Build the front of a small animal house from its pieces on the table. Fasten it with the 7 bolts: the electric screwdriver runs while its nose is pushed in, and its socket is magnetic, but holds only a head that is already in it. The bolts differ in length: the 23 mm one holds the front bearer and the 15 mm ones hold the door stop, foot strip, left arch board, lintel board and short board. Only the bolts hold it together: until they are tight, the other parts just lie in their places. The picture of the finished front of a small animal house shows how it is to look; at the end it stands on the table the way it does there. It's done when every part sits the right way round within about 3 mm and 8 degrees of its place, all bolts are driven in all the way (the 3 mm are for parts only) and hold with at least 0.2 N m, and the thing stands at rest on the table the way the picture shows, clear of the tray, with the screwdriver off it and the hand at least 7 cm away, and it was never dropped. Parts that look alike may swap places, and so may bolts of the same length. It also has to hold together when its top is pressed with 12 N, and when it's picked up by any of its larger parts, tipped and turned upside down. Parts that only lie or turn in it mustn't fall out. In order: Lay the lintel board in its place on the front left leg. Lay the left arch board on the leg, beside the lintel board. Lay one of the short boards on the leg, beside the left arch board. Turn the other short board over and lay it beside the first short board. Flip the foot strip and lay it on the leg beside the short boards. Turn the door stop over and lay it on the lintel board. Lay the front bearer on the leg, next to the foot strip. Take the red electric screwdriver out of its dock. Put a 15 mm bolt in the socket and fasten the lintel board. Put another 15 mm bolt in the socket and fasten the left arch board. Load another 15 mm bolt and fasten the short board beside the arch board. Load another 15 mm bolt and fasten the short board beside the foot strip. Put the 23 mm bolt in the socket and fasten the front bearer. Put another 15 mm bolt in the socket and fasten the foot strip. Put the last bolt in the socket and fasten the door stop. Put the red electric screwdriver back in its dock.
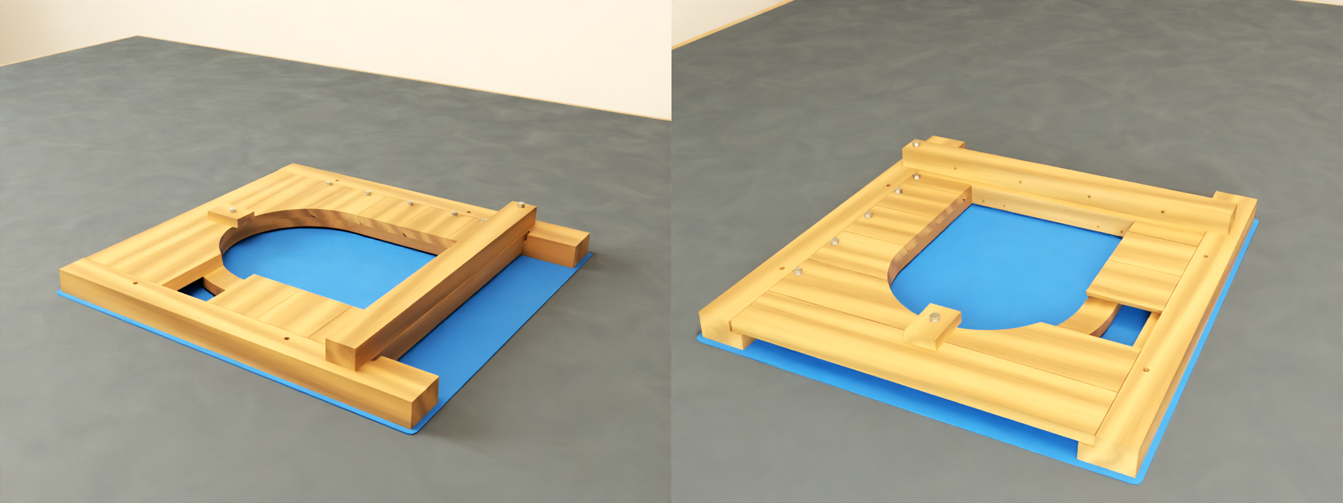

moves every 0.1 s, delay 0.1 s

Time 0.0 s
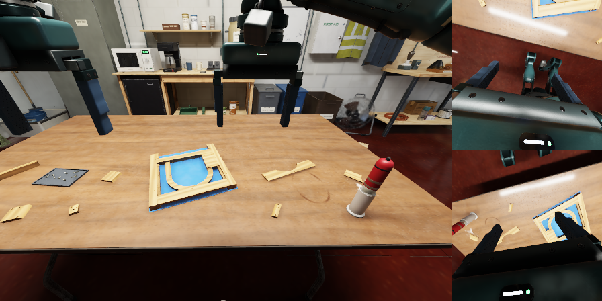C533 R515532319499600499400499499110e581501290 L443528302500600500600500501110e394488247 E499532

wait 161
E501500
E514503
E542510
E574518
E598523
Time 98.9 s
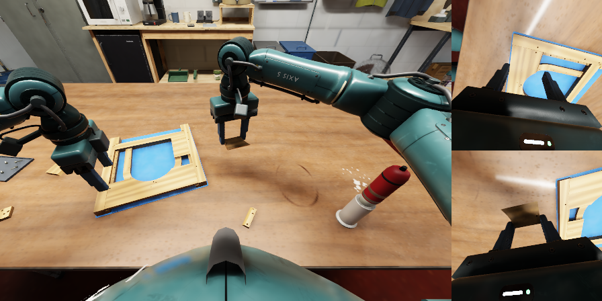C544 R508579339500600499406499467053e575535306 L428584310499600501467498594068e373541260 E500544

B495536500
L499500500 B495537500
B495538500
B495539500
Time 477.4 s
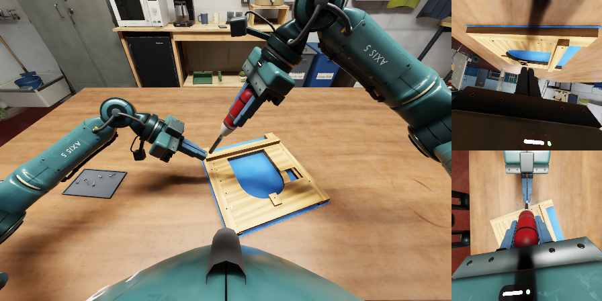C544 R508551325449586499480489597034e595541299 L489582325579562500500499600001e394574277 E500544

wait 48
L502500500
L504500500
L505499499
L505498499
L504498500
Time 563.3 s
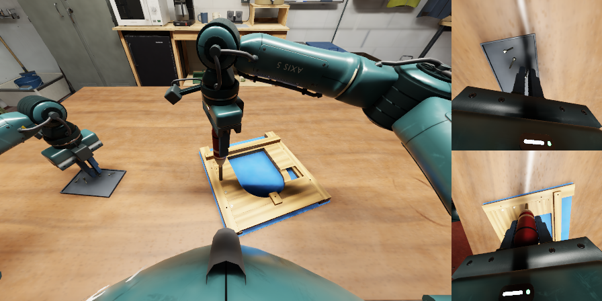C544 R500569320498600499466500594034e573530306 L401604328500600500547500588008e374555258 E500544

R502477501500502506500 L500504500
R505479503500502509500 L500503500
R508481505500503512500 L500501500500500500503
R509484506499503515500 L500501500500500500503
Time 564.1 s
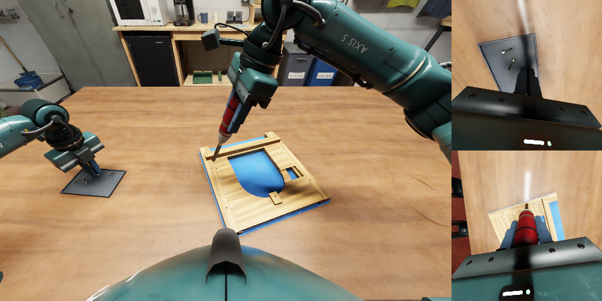C544 R505554324463593500476491597034e589532302 L401606328500600501547500588004e374555258 E500544

R506490504499502511500 L503501498
R505494503499501508500
R503496501500501505500 L501501499500500500495
hold
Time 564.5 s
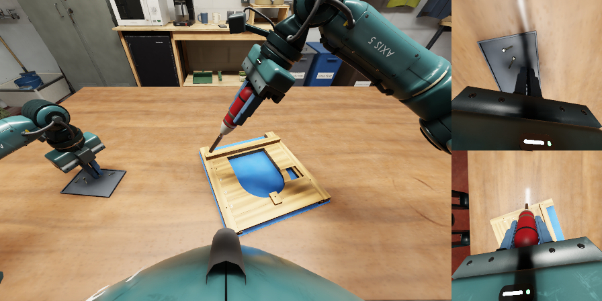C544 R508550325450586499480489597034e596536299 L402606327500600501547500588002e374555258 E500544

R500499500500500500500
hold
hold
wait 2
Re496508502 Le501505501
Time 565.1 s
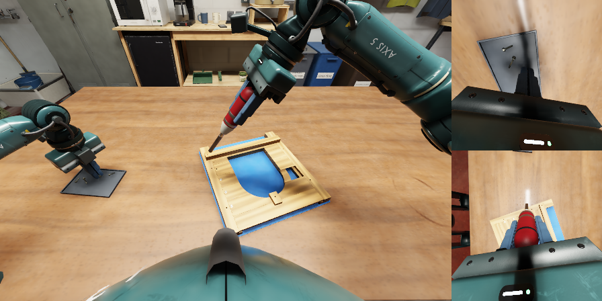C544 R508550325449586500481489598034e597537298 L402606327500600501547500588001e374555258 E500544

hold
hold
hold
hold
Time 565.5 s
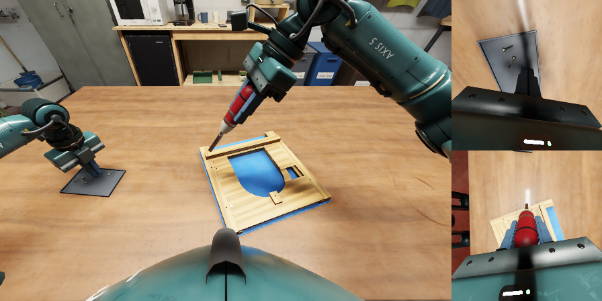C544 R508549325449586500481489598034e596538299 L402605327500600501547500588001e375556258 E500544

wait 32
L500500500
L499497500
L500491500
L503483500500499499500
L509479500500498497500
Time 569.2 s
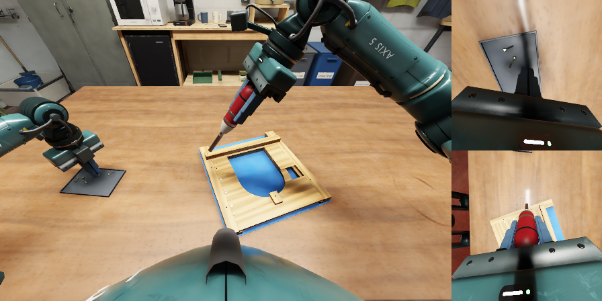C544 R508549325449586500481489598034e596538299 L402604327500600500547500588001e375555258 E500544

L518480500499497494500
L528482500499496491500
R500499500 L538486500499494488500
L545489500499493486500
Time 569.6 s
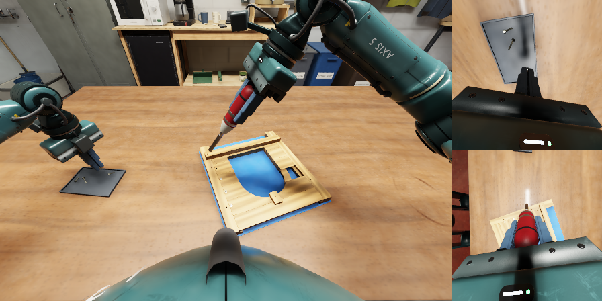C544 R508549325449586500481489598034e596538299 L410595327508600500543497590001e375555260 E500544

L548490500499492485500
L549490499498492485500
L548490498497493485500
L547490498497493484500
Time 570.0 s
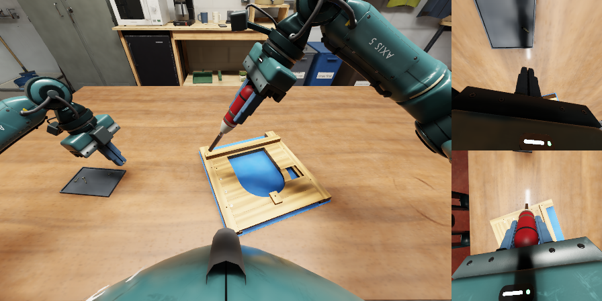C544 R508549325449586500481489598034e596538299 L430590327529596500530491595001e378558265 E500544

L547490499497493484500
L547489499497493484500
L548490499496493485500
L548491499495493485500
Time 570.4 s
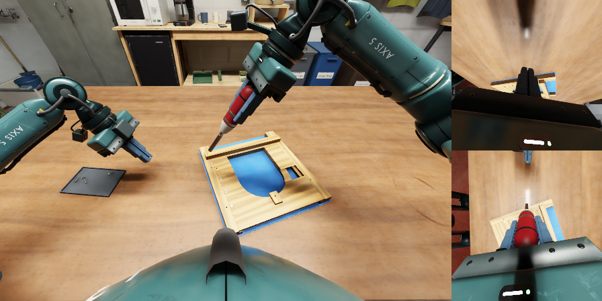C544 R508549325449586500481489597034e596538299 L451586326551586500518490598001e382563269 E500544

L547490498495494484500
L545489498496494485500
L544490497496495486500
L541493497496496488500
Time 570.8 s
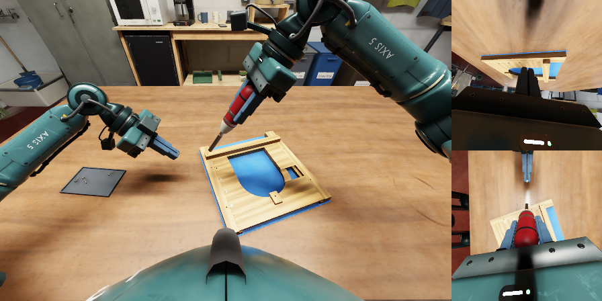C544 R508549325449586500481489597034e596538299 L472581325569573500506494600001e388569273 E500544

L533497499496497491500
L524500500498498494500
L514502500499499496500
L506502500
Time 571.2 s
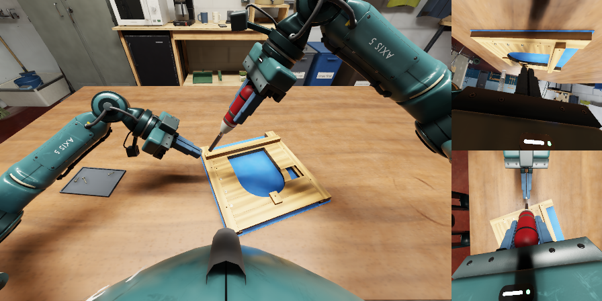C544 R508549325449586500481489597034e596538299 L487580325578562500501499600001e394574277 E500544

L502501500
hold
hold
hold
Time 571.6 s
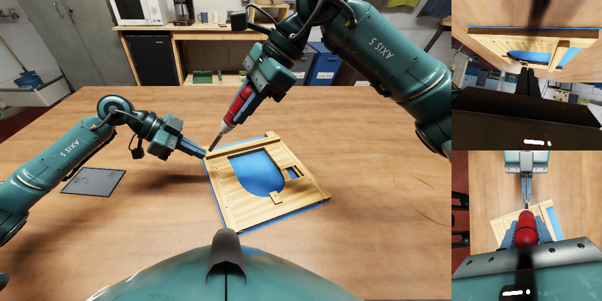C544 R508549325449586500481489597034e596538299 L489580325579561500501500600001e395575277 E500544

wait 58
L502500500
L504500501
L505500501
L505500501
L504498500
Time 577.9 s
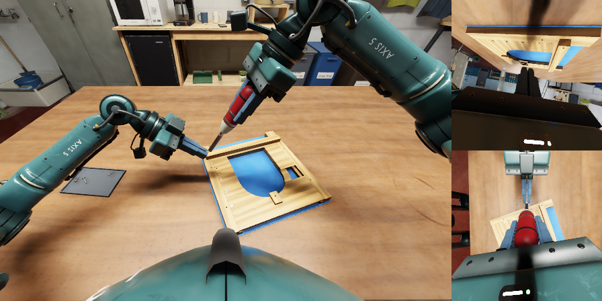C544 R508549325449586500481489598034e596538299 L490580325579561499501500600001e396575278 E500544

L503497500
L502498500
L501498500
L502496500
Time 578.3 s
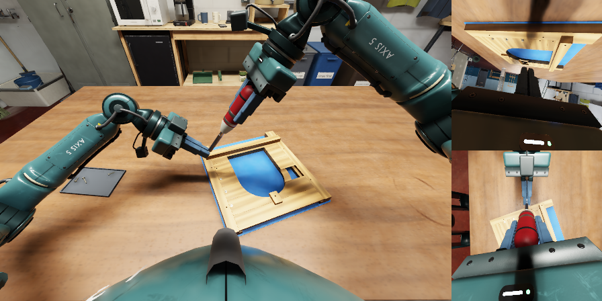C544 R508549325449586500481489598034e596538299 L491580325579561500501500600001e397575279 E500544

L503495500
L504494500
L503494500
L503494500
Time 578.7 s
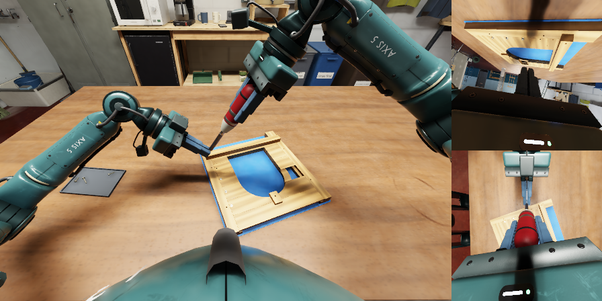C544 R508549325449586500481489597034e596538299 L492579325578562500501500600001e397574280 E500544

hold
hold
L501498500
L500499500
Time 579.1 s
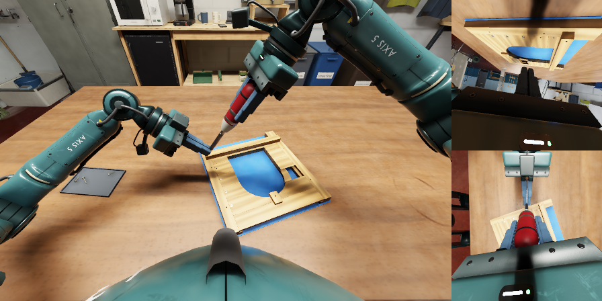C544 R508548325449586500481489597034e596538299 L492578325578562499501500600001e397574280 E500544

L499501500
L499501500
L500501500
L500500500
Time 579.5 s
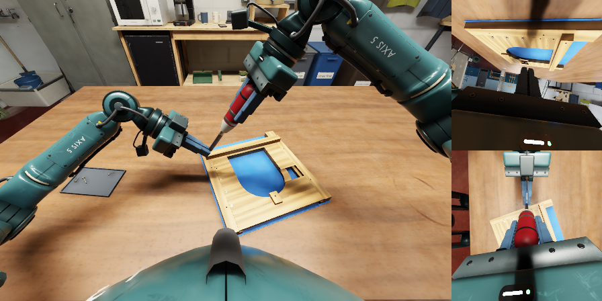C544 R508549325449586500481489597034e596538299 L492579325579562499501500600001e397574280 E500544

hold
hold
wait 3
Le497496500
hold
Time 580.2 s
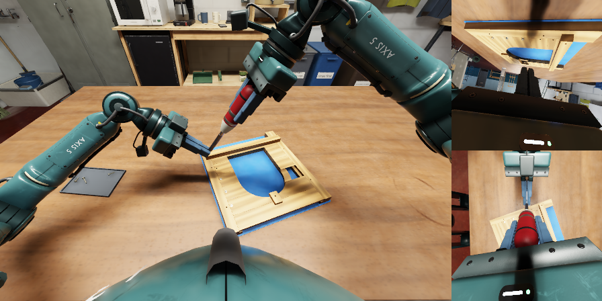C544 R508549325449586500481489597034e596538299 L492579325579561499501500600001e397575280 E500544

hold
hold
hold
hold
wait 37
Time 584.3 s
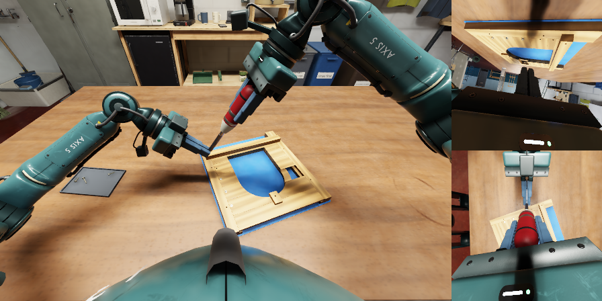C544 R508549325449586500481489597034e596538299 L492579325579561500501500600001e396573280 E500544

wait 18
L500500500500499500514
L500500500500499500505
L500500500500500500507
L501500499
L500499500
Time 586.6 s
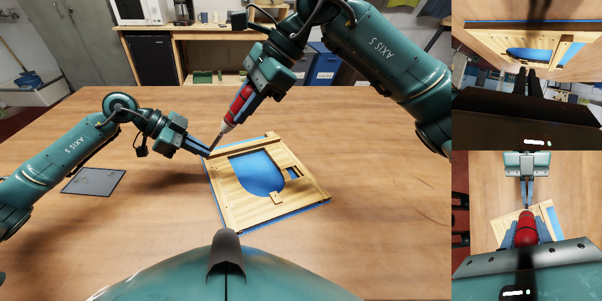C544 R508549325449586500481489598034e596538299 L492579325579562500500500600003e396573279 E500544

R500497500 L498498500
R501496501 L495497500
R500496501501500497500 L488495499497498501500
R498497502501499494500 L481495499494495503500
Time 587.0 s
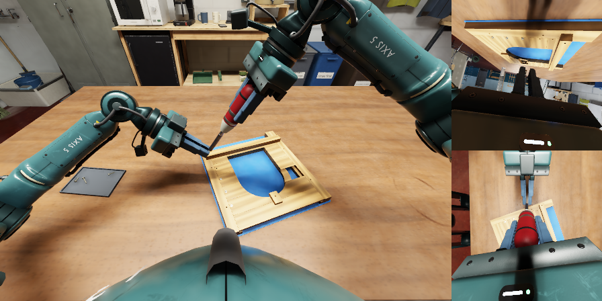C544 R508549325449586499481489597034e596538299 L491578325579561500500499600008e396573279 E500544

R494501503501498491500 L474497499490491505500
R491505504501497488500 L469500498486488507500
R488508505501497485500 L466504498483484509500
R486510506502497484500 L465508498481481510500
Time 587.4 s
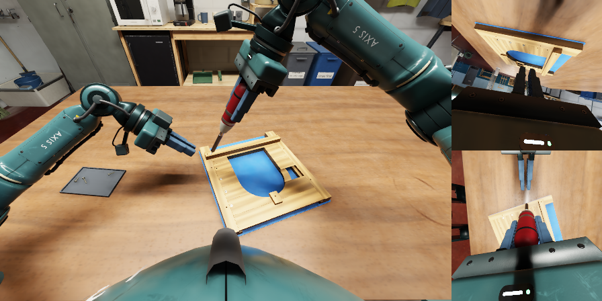C544 R506550326461592499476491597034e589533302 L480577325574567500487514598008e390569276 E500544

R485511506502496484500 L465510498481480511500
R485512505501496484500e465482505 L465509498482479511500
R487512504500497486500e470479502 L465507498483479511500
R490510503500497489500e476481500 L465506498483478510500
